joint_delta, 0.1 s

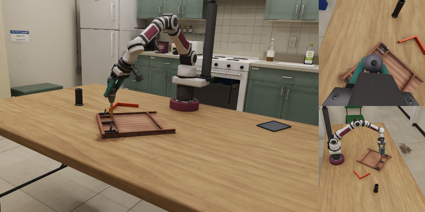R joints -2 49 71 -57 78 86, 505 -111 149, 1 -54 -84, -100 -2 0, 35. Camera 1334 661 406, -82 -51 -26, -54 84 5

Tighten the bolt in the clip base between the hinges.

R499500498499503499490
